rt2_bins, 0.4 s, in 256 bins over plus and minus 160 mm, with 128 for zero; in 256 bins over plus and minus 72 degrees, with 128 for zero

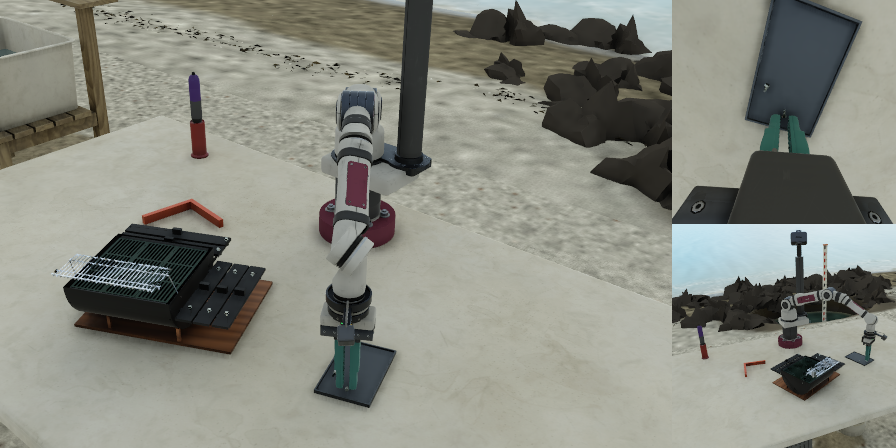R 434 322 29, -1 0 -100, -51 86 0, 9. Camera 1178 902 839, -68 -55 -49, -64 77 1

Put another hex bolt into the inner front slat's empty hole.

0 129 129 120 128 128 127 224
